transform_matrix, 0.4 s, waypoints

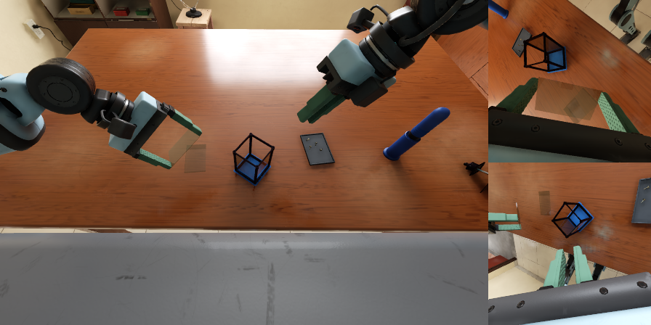R 443 -121 1007, -1 49 -87, 30 -83 -47, 15. L 434 143 914, 0 -61 -79, -48 70 -54, 99. Base. Head 0 60. Camera 187 0 1275, 50 0 -87, 0 -100 0
right matrix: 0.954 0.301 -0.006 0.443 0.266 -0.832 0.488 -0.121 0.142 -0.467 -0.873 1.007; gripper: 0.015
left matrix: -0.877 -0.480 -0.001 0.434 -0.379 0.695 -0.611 0.143 0.294 -0.535 -0.792 0.914; gripper: 0.099
base: 0.000 0.000 0.000
head: 0.000 1.049

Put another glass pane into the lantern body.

right matrix: 1.000 0.031 0.004 0.459 0.020 -0.728 0.685 -0.048 0.025 -0.685 -0.728 1.002
left matrix: -0.998 -0.062 0.006 0.437 -0.049 0.718 -0.695 0.080 0.039 -0.693 -0.719 0.933; gripper: 0.085
head: -0.003 1.045
